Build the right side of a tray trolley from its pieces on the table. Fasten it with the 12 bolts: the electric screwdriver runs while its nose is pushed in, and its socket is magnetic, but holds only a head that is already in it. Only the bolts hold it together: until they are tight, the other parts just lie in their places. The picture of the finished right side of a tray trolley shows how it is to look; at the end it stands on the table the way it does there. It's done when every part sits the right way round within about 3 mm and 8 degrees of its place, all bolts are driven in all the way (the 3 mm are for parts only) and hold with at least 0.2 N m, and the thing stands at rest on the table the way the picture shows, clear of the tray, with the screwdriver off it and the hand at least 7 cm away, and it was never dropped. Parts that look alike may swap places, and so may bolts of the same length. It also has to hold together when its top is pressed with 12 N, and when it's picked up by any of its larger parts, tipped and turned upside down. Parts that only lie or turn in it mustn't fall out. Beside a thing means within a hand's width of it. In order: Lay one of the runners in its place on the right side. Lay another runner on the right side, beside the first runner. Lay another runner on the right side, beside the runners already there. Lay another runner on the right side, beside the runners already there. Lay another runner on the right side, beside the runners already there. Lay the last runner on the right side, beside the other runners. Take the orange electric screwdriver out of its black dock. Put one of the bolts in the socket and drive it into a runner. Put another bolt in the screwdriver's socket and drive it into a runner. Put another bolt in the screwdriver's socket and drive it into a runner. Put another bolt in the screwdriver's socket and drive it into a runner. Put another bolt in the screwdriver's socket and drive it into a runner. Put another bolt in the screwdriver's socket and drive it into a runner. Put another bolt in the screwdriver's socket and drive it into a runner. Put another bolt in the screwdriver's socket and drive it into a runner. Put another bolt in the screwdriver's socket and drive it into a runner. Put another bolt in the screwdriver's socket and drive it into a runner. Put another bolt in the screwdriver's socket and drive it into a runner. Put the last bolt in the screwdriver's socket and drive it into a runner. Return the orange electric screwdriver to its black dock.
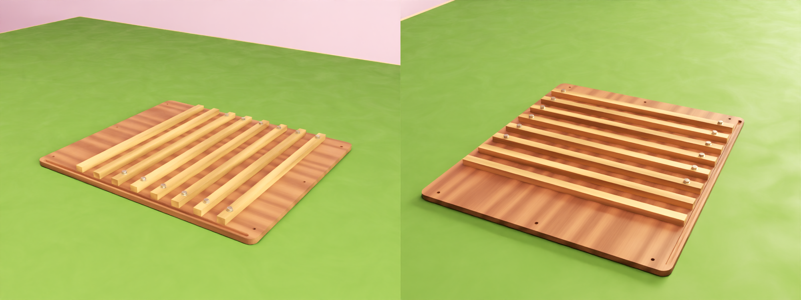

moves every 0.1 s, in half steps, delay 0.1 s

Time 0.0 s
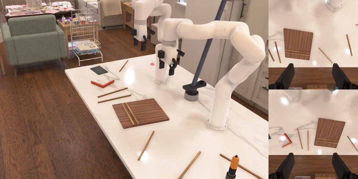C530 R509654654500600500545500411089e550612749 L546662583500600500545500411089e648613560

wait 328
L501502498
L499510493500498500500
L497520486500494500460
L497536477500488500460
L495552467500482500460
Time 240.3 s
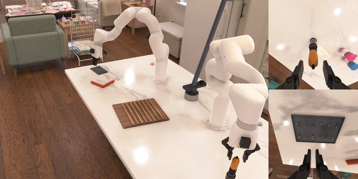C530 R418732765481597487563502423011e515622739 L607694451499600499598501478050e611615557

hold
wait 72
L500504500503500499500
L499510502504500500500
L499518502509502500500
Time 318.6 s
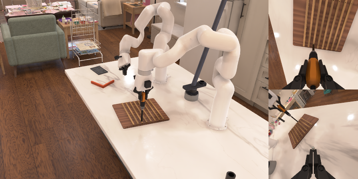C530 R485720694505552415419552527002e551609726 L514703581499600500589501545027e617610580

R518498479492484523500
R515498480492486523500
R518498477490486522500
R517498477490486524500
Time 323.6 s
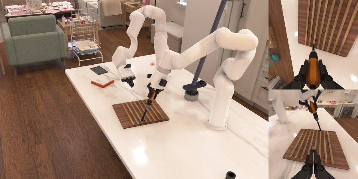C530 R498718647542537417411500454002e532612724 L528705588467593483583537542027e644610580

L497464503
L493456510501500498500
L488450523502500494500
L479440539504500491500
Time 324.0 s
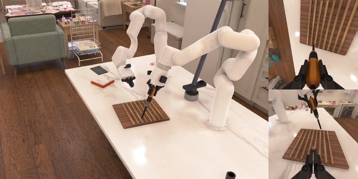C530 R498718647542537417411500454002e532612724 L528699589467593483583537542027e646610579

L475440552506500487500
L470438565507500483500
L465434572508500482500
L462432573510500482500
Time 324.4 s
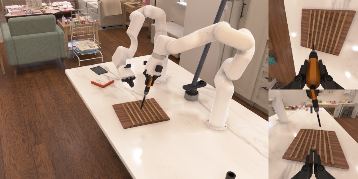C530 R498718647542537417411500454002e533612724 L523686599476596487586527544027e639609580

L459432574510500482500
L460434572510500482500
L462436573508500482500
L462440573506500485500
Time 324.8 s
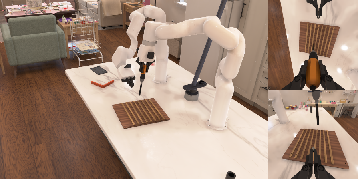C530 R498718647542537417411500454002e533612724 L514672614489599494588513545027e622609583

L463452571507500488500
L460470577507500490500
L459486580503500493500
L465504572
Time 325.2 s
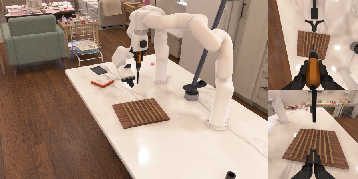C530 R498718647542537417411500454002e533612724 L506661630498600499589502546027e604614589

L470510559
L479512539
L488510523502500501500
L494504508
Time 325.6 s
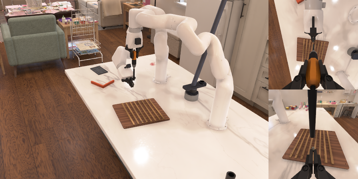C530 R498718647542537417411500454002e533612724 L500664643500600499589500545027e592622595

hold
hold
hold
L500498500
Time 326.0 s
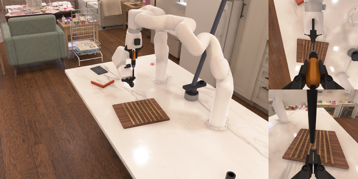C530 R498718647542537417411500454002e532612724 L500665644500600500589500545027e591622595

hold
L500498500
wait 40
L500504500
L500510500
L501516498
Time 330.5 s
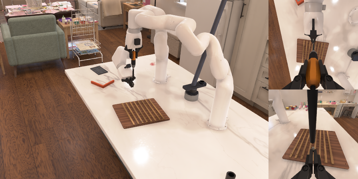C530 R498718647542537417411500454002e532612724 L499665644500600500589500545027e591622595

L499518497
L499516497
L500512500
L500506500
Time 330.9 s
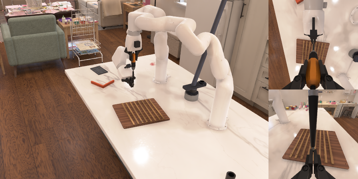C530 R498718647542537417411500454002e532612724 L499669644500600500589500545027e592621594

hold
L498504499
L498502499
L500502500500480500500
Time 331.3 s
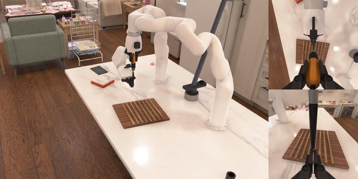C530 R498718647542537417411500454002e532612724 L499670644500600500589500545027e592621594

L503502499500450500500
L501502498500426500500
L500500500500412500500
L500500500498424499500
